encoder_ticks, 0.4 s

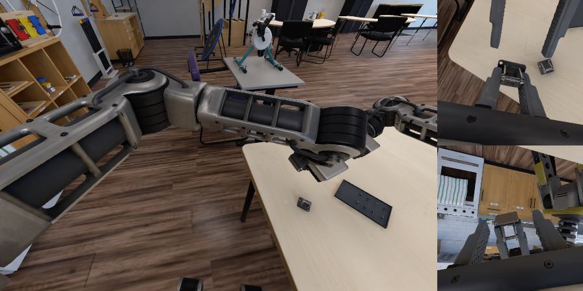R joints 76 56 -88 72 -35 93 56, 425 -236 194, -38 78 -50, -77 -56 -30, 61. L joints 89 -11 -93 90 -122 80 44, 400 -189 200, 48 -23 -85, -79 -53 -30, 25. Torso joints 402. Base. Head 5 45. Camera 121 7 518, 70 6 -71, 9 -100 0
2918,2690,1049,2872,1645,3101,2681,61,3060,1922,994,3075,655,2963,2549,25,402,0,0,2048,2106,2559

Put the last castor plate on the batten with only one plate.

2985,2749,978,3072,1386,2974,2726,45,3055,2042,1003,3178,701,2973,2521,0,405,0,0,2048,2105,2560
